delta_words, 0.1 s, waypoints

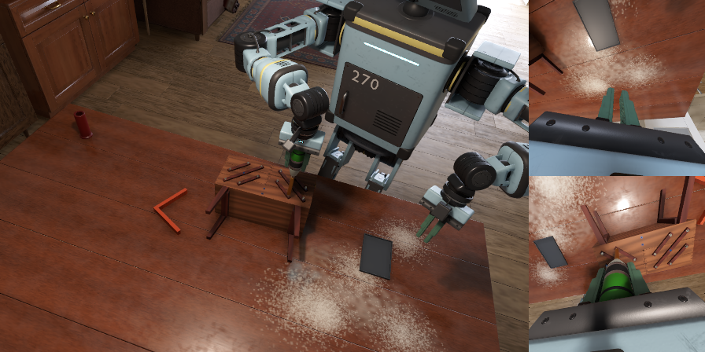R 157 725 738, 0 100 1, -96 -1 29, 37. L 492 767 550, -25 94 -24, 68 -1 -73, 12. Base. Camera 1019, 7 73 69, 100 -9 0

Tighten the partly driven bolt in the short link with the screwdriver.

R left 10 up 10 away 20 tipaway 0 close 37 L right 1 down 1 B500500500
